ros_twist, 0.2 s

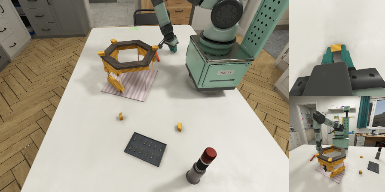R 109 -370 20, -39 -32 -86, -63 78 0, 23. Camera 395 648 584, -4 -70 -72, -100 7 -1

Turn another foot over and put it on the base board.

twist: {linear: {x: -0.001, y: 0.002, z: 0.009}, angular: {x: 0.00, y: 0.00, z: 0.00}}
gripper: {position: 0.000}
